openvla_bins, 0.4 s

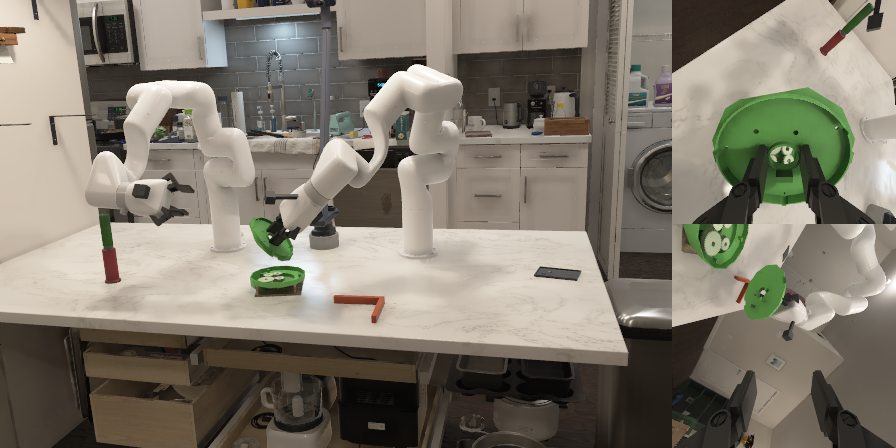R -408 -62 1740, 96 8 -27, 17 -93 32, 57. L -154 22 1728, -67 64 39, -22 -66 72, 34. Camera 603, -5 -97 -24

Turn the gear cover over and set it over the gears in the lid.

86 121 153 75 99 191 156 123 147 158 89 175 76 75
